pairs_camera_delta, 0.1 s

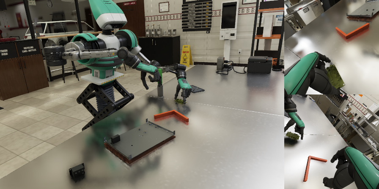R 56 -45 1023, 23 92 32, 97 -23 -3, 30, tips 16 15 125, 15 77 125, 6 44 74, -10 40 66, -22 39 59. L 243 33 1304, -17 96 21, -36 -26 90, 66, tips 15 8 124, 15 -102 125, 6 -44 74, -10 -40 66, -21 -39 59. Base. Camera 484, -6 -94 -32

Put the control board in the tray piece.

R: grip=-1 index index_x=+0 index_y=+0 index_z=+0 middle middle_x=+0 middle_y=+0 middle_z=+0 ring ring_x=+0 ring_y=+0 ring_z=+0 little little_x=+0 little_y=+0 little_z=+0 | L: position x=+0 y=+2 z=+1 grip=-1 thumb thumb_x=+0 thumb_y=+0 thumb_z=+0 index index_x=+0 index_y=+0 index_z=+0 ring ring_x=+0 ring_y=+0 ring_z=+0 little little_x=+0 little_y=+0 little_z=+0 | base forward=+0 left=+0 turn_left=+0.0
